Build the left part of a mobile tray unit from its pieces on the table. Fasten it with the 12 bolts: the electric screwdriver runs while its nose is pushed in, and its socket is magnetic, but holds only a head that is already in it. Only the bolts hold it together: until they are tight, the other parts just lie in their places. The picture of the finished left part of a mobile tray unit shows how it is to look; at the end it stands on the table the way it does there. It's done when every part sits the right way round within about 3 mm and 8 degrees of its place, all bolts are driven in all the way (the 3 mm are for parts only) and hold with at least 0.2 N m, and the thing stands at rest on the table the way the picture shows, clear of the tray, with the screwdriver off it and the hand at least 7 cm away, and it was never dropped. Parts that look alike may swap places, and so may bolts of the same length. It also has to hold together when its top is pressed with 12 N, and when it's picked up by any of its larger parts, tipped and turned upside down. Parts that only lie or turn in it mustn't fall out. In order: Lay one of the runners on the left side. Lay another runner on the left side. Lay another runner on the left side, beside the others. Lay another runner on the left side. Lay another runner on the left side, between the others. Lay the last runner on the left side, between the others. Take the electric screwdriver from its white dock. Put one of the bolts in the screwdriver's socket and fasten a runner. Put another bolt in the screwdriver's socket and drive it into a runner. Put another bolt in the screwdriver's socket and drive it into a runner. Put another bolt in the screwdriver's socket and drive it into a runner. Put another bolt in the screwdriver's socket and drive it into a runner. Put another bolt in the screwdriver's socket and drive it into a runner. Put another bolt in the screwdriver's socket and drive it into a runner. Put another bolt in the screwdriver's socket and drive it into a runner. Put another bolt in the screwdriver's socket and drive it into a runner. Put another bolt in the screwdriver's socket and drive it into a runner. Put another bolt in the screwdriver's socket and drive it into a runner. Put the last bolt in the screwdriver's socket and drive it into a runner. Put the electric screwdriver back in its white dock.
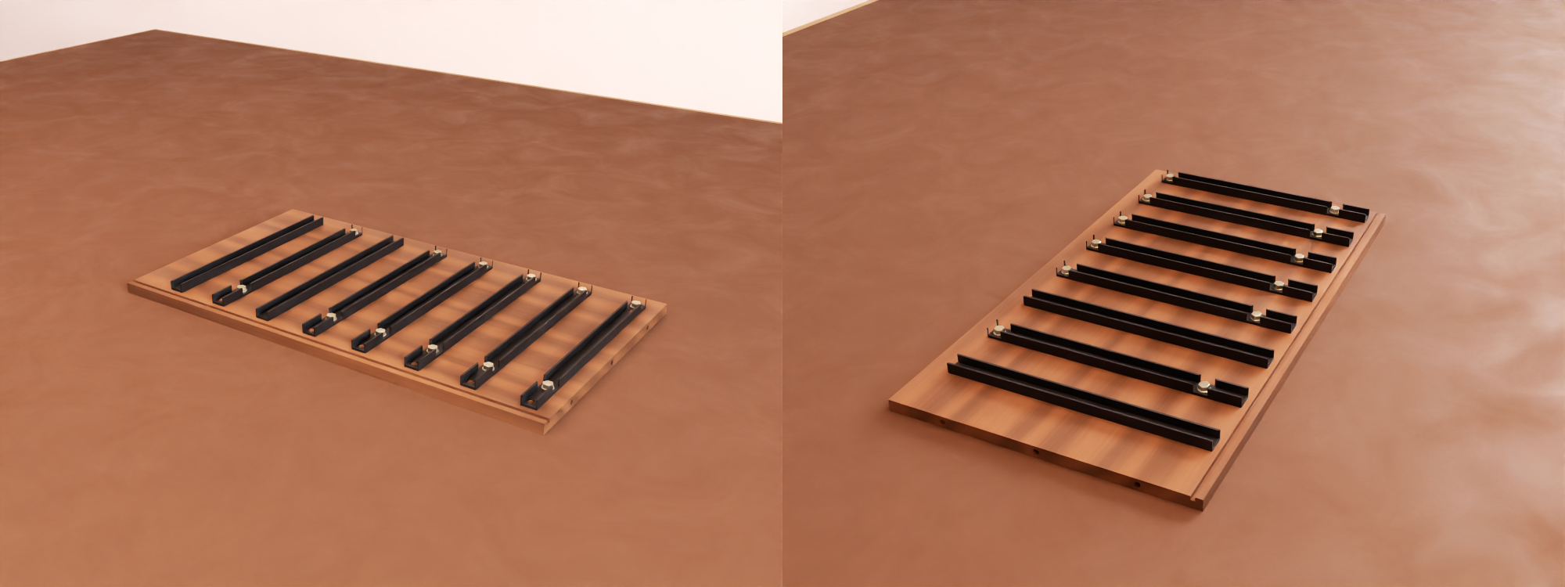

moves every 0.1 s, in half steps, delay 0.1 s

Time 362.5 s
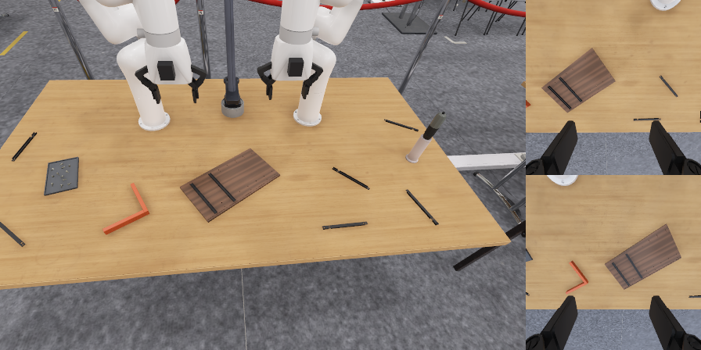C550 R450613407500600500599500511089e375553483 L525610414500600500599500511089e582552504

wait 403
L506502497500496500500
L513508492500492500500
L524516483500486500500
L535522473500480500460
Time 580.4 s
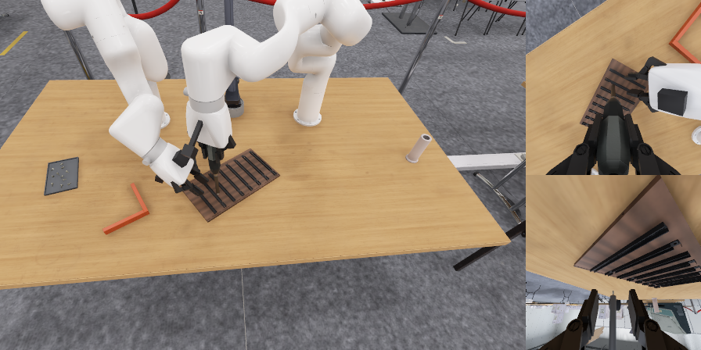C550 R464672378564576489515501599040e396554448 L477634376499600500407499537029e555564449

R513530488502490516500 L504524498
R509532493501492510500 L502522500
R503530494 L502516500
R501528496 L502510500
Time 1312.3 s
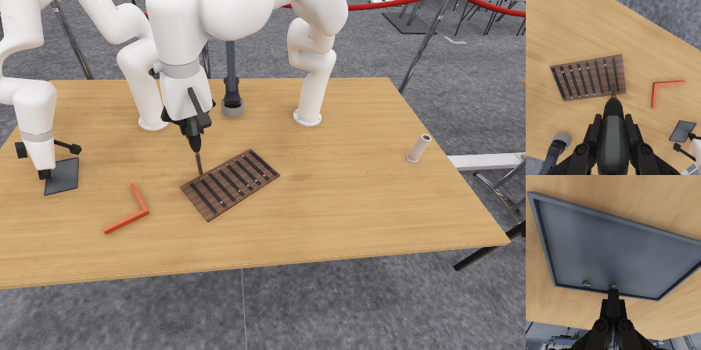C550 R330684396472594480559500419000e357562484 L464615381500600501415501448029e538565455

R507500505
R509500507
R509500507
R511500507
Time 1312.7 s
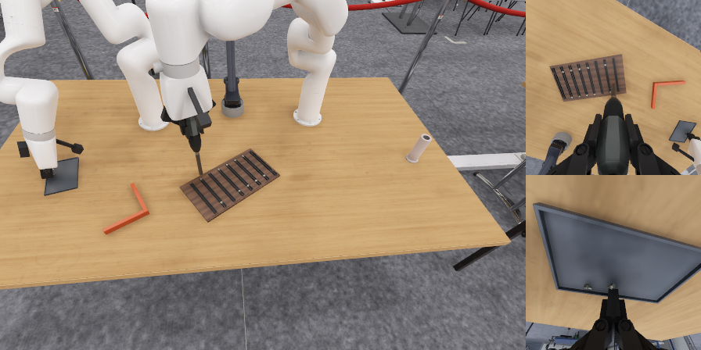C550 R332685397472594480559500419000e358561484 L464615381500600501415501448029e538565455

R511498507
R511498509
R513500506
R509500505e512494497
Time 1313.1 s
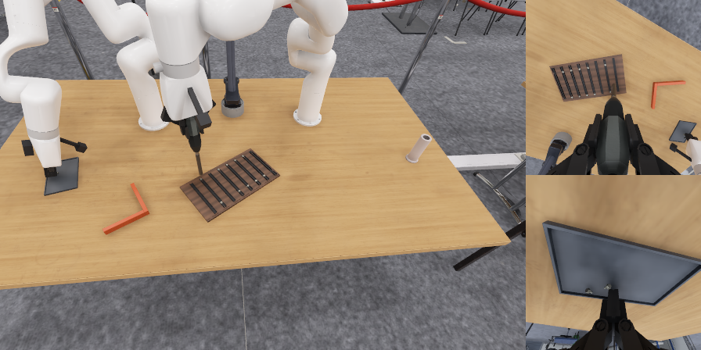C550 R334684398472594480559500419000e361559484 L464615381500600501415501448029e538565455

R504498503
R500494500
R496488499
R498486498500500500514
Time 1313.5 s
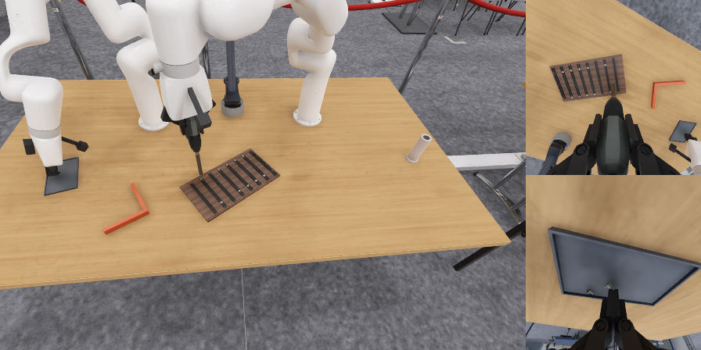C550 R334683398472594480559500419000e363558484 L464615381500600501415501448029e538565455

R498488500500500500511
R500490500
hold
hold
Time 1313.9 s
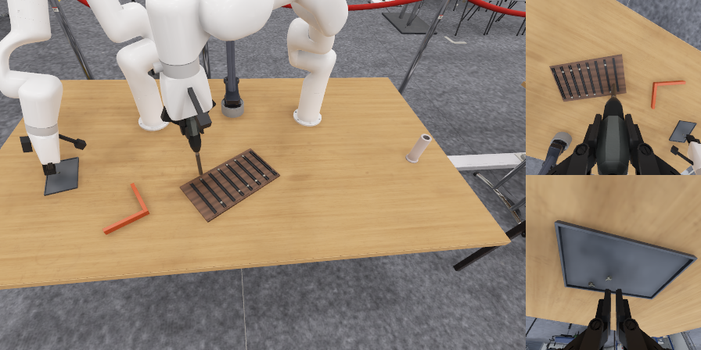C550 R334681398472594480559500419011e365557484 L464615380500600501415501448029e538565455

hold
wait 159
R500500500500502500500
R500500500500504498500
R498498500500510498500
